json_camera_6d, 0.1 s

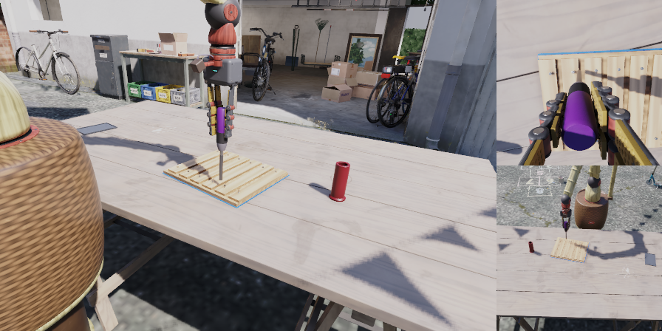R -70 -100 814, -4 91 41, -78 -28 55, 30. Base. Camera 437, 4 -91 -41
{"arm": {"position": [-0.070, -0.100, 0.814], "rotation": [-0.619, 0.301, -0.725, -0.784, -0.284, 0.552], "gripper": 0.030}, "base": [0.000, 0.000, 0.000]}

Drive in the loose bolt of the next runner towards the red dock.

{"arm": {"position": [-0.060, -0.092, 0.810], "rotation": [-0.619, 0.301, -0.725, -0.784, -0.278, 0.554], "gripper": 0.000}, "base": [0.000, 0.000, 0.000]}
